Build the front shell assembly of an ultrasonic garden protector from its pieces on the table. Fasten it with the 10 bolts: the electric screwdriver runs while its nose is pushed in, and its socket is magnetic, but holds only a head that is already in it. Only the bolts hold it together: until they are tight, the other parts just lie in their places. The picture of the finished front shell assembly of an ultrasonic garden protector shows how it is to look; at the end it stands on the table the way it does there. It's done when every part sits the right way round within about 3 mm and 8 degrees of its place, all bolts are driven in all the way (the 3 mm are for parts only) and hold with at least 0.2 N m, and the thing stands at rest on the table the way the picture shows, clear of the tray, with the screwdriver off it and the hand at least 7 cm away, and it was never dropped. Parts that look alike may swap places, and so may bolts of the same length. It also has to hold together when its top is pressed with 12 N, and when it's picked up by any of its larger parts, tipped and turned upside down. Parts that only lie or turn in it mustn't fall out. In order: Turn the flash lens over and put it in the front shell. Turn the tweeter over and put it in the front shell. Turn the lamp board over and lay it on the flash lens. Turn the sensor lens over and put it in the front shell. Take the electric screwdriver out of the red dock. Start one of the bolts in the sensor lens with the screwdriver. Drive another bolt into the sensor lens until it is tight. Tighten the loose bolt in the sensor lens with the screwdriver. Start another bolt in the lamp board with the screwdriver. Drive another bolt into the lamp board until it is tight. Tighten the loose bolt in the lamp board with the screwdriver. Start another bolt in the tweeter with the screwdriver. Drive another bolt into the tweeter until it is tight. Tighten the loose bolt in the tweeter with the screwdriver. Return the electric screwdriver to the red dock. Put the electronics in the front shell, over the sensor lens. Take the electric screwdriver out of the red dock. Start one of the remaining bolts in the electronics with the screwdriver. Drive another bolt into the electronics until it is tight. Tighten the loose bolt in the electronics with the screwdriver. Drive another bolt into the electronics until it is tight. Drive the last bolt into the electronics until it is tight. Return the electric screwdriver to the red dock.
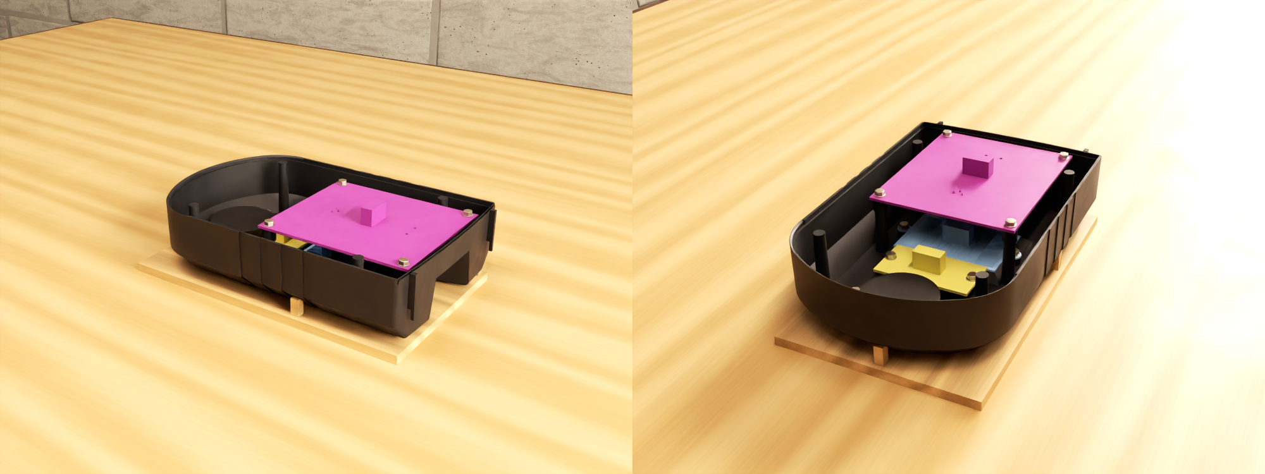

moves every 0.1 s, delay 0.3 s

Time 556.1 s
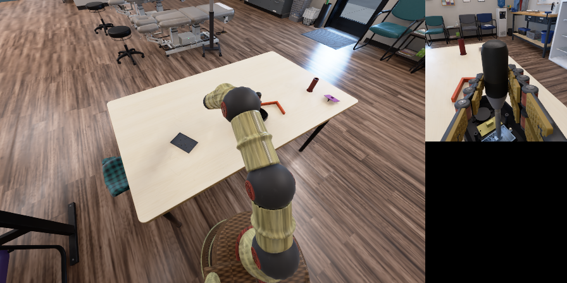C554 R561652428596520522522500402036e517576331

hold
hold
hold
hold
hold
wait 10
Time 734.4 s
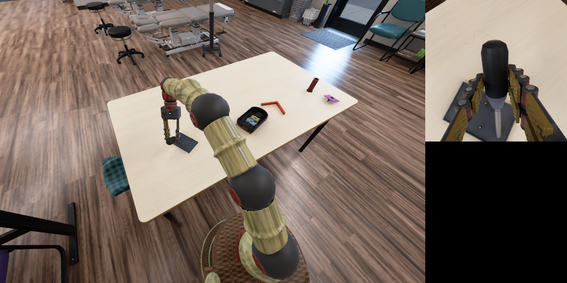C554 R441673374495586449401501512036e496577326

hold
hold
hold
hold
hold
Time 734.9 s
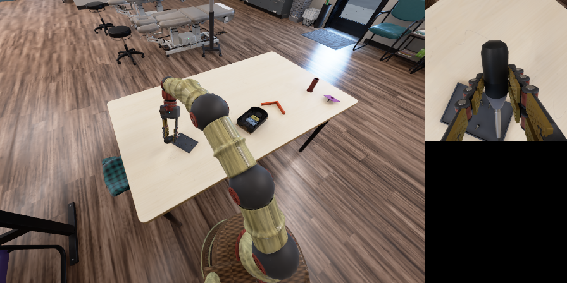C554 R438673376492586449402501518036e496578326

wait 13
R499498500499502501500
R497498502499503501500
R495498503499504501500
R495498504499504500500
R497497503499503500500
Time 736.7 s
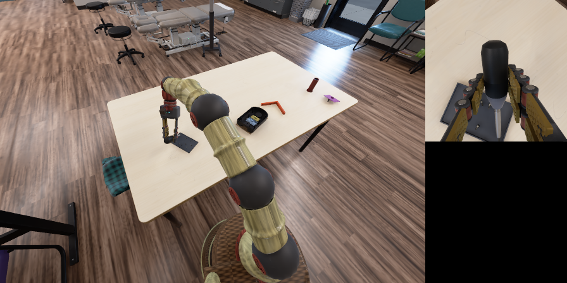C554 R438673376492586449402501518036e496578326

R500496502499502501500
R503496502
R503496502500500501500
R502497501501500500500
R501498498502500499500
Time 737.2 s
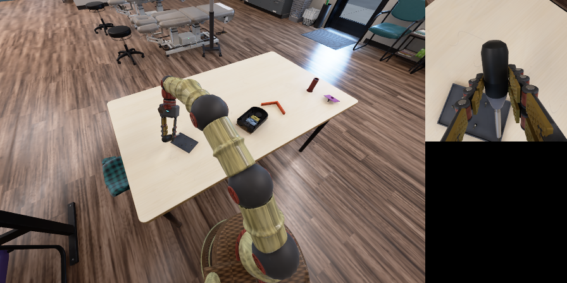C554 R436672378488585449403501524036e496579327

R501500495504500499500
R501502493506500499500
R500502493507500499500
R500503493507499499500
R500504494507499498500
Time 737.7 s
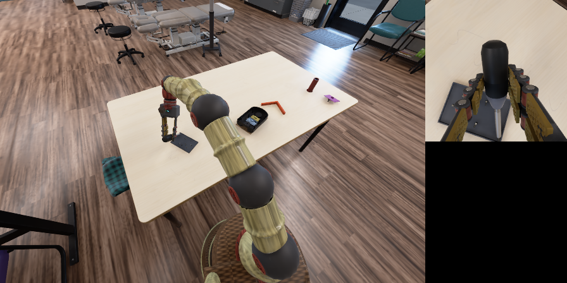C554 R436673378488586451403501525036e496578326

R501504494507500498500
R500504494507500498500
R500504493507500499500
R500504493507500499500
R501503493507500499500
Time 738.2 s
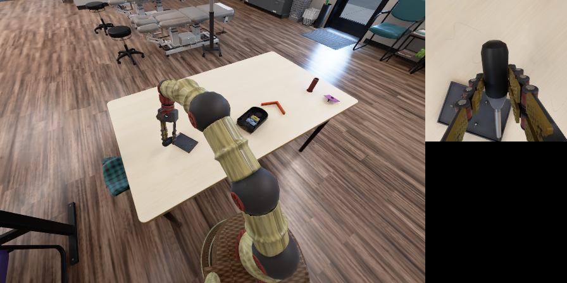C554 R436676375491592462403501524036e496571320

R501503493507500498500
R500503494507500498500
R500504494507500498500
R500504494507500499500
R500503494507500499500
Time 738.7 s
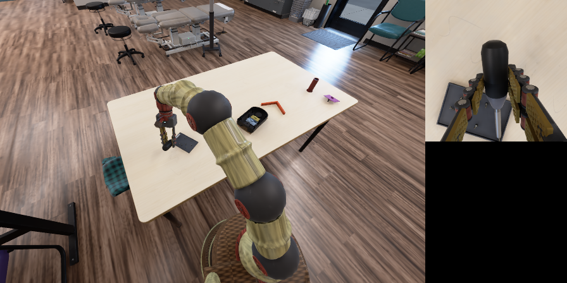C554 R436680372493596473403500524036e496566314

R500503494506500499500
R500503495504500499500
R500503497503500499500
R501501499
hold
